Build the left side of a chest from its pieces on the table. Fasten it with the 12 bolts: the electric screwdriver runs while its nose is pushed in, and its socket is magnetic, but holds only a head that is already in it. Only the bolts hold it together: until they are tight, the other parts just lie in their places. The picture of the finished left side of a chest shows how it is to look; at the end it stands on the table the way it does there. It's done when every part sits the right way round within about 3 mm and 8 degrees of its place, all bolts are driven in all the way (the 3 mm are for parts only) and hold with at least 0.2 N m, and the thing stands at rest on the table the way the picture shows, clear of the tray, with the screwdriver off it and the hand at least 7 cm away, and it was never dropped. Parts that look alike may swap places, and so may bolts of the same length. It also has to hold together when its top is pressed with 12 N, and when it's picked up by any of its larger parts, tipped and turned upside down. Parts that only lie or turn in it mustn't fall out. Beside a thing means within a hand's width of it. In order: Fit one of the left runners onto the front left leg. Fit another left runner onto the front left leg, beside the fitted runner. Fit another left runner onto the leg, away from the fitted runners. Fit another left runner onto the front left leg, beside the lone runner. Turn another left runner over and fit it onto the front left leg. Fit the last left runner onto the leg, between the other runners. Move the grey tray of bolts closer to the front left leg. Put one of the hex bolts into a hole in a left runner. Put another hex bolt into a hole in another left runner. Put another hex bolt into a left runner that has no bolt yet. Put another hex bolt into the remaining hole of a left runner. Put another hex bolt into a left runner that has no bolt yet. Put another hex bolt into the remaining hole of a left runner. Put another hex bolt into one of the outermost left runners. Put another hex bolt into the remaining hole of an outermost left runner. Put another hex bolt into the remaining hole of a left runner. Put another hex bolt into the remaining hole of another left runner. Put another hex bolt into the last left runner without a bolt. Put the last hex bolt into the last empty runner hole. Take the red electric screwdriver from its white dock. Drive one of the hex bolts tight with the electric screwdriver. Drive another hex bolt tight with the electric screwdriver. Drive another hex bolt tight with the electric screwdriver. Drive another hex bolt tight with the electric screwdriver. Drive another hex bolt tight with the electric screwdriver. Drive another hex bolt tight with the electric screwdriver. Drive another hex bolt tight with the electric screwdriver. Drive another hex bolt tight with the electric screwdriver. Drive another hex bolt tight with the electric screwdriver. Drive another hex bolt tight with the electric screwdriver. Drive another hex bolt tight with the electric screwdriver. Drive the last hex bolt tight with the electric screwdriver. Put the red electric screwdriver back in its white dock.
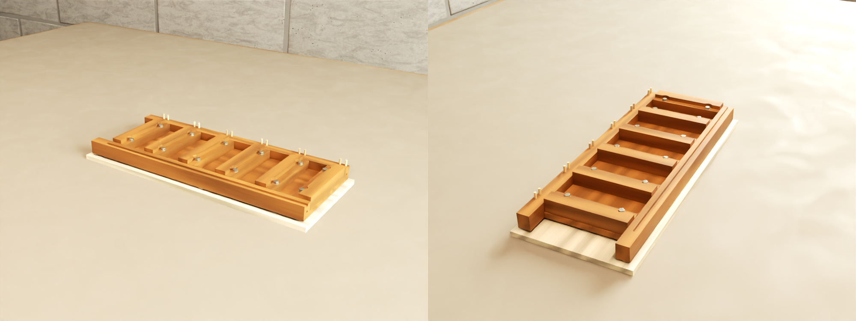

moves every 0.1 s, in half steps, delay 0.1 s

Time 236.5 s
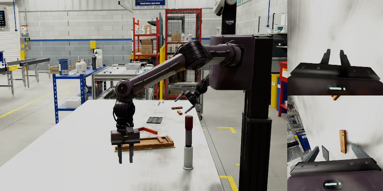C511 R566633816424565491564576510109e644533771 L481625539500600500402500482031e547519540

R496508507551460514500
R496510509551460514500
R494508508551460514500
R494508504551460514500
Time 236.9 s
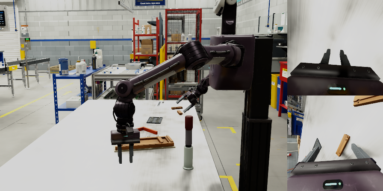C511 R567633816423563490552570549108e646536769 L481625539500600500402500482031e547519540

R495506502548460515500
R501500498549462513500
R504498495550462511500
R504498497548464510500
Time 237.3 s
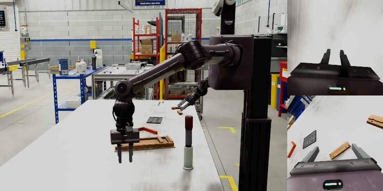C511 R565635817421560490526548584110e646541768 L481624540500600499402500482031e547518540

R503504499544466510500
R502510501539470508500
R500516500530478506500
R503522499522484504500
